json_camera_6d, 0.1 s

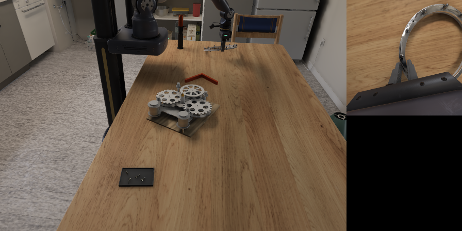R 323 -437 1679, -1 82 57, 1 -57 82, 17. Base. Camera 1439, 1 -82 -57
{"arm": {"position": [0.323, -0.437, 1.679], "rotation": [-1.000, -0.018, 0.004, 0.014, -0.572, 0.820], "gripper": 0.017}, "base": [0.000, 0.000, 0.000]}

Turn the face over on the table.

{"arm": {"position": [0.322, -0.420, 1.685], "rotation": [-1.000, -0.013, 0.004, 0.010, -0.571, 0.821], "gripper": 0.014}, "base": [0.000, 0.000, 0.000]}
